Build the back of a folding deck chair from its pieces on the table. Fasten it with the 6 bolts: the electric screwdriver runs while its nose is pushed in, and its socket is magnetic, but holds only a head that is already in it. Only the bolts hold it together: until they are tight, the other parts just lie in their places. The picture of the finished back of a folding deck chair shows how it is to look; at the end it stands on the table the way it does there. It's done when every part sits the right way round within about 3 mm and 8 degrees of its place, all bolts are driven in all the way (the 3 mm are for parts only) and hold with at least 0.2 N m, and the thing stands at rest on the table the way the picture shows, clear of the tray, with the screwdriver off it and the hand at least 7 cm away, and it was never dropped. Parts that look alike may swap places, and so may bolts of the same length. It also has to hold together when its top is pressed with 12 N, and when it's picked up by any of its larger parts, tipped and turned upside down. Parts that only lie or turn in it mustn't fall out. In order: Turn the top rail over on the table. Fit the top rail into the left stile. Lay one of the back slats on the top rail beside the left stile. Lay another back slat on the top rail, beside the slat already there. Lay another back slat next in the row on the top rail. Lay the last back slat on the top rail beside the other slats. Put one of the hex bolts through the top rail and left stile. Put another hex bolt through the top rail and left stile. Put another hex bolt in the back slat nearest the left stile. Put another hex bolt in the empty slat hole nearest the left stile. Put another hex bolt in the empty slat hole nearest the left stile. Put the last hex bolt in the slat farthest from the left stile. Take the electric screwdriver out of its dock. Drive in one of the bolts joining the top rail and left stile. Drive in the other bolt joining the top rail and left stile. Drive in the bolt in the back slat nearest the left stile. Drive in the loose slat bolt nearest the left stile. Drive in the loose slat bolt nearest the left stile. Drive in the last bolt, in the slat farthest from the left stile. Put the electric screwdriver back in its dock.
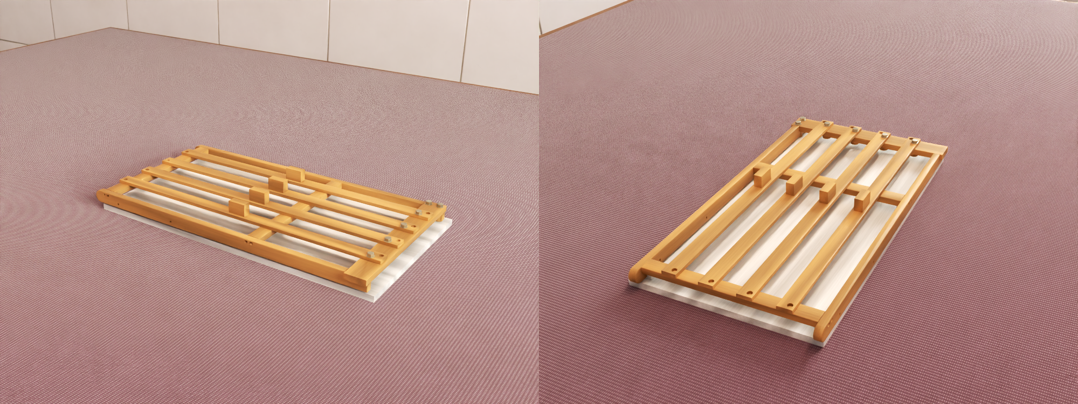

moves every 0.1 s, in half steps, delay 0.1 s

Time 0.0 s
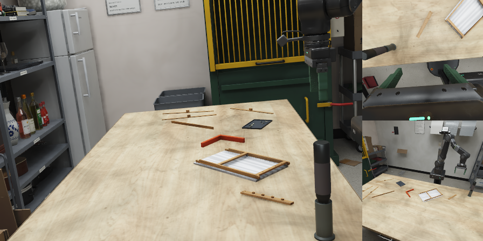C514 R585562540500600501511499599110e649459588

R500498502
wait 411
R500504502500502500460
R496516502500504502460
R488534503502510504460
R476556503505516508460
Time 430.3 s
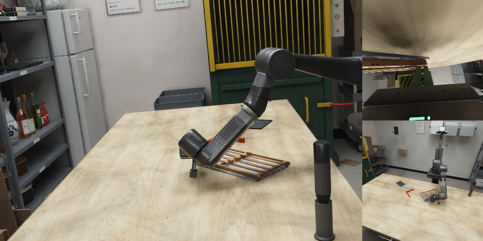C514 R502629639507549587401497510006e569545597

hold
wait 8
R502504502
hold
hold
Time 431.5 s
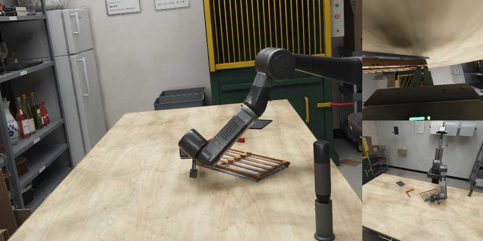C514 R502629639507549587401497510006e569545597

hold
hold
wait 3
R502500502
R502496502
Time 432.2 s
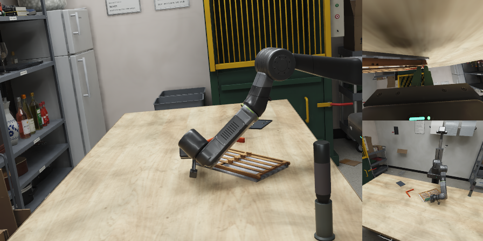C514 R502629639507549587401497510006e569545597

R502494502
R502496500
R502502500
R500508500
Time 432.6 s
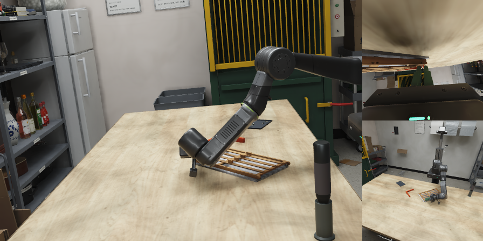C514 R502629639507549587401497510006e569544597

R500506502
hold
hold
hold
hold
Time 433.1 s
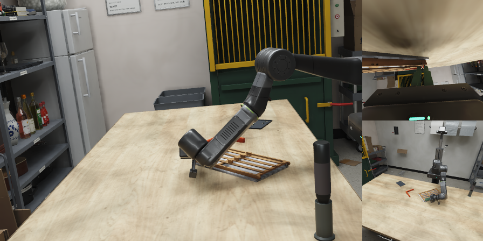C514 R502629639507549587401497510006e569545597

hold
hold
hold
R502500502
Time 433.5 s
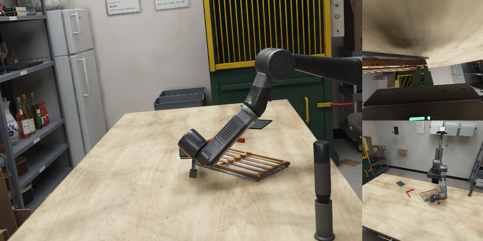C514 R502629639507549587401497510006e569545597

R502494502
R500492502
R502492500
hold
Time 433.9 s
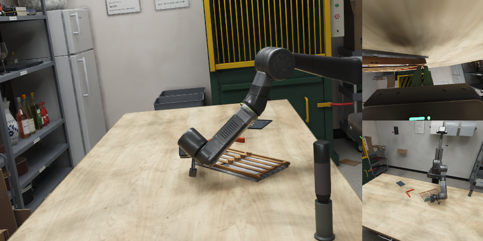C514 R502628639507549587401497510006e569544597

hold
R500498502
hold
R502498502
hold
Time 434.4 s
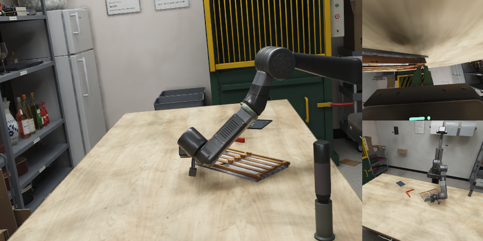C514 R502628639507549587401497510006e569544597

hold
hold
hold
R504500504
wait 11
R502500502
R502502502
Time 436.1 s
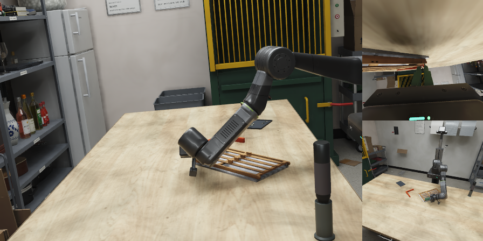C514 R502628640507549587401497510006e569544597

R502506502
R502508502
R502506500
hold
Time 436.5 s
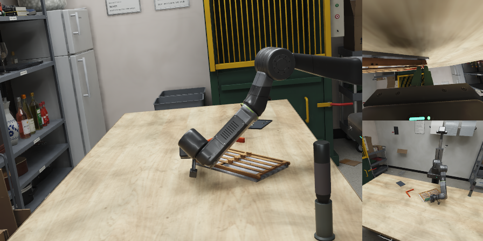C514 R502629640507549587401496510006e569545597

hold
hold
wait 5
R502504500
hold
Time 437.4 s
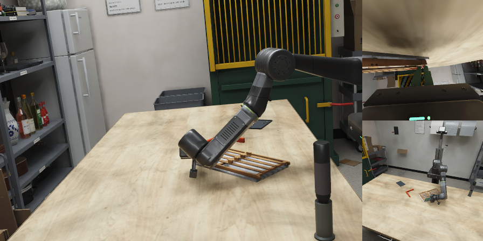C514 R502629639507549587401497510006e569545597

hold
hold
hold
hold
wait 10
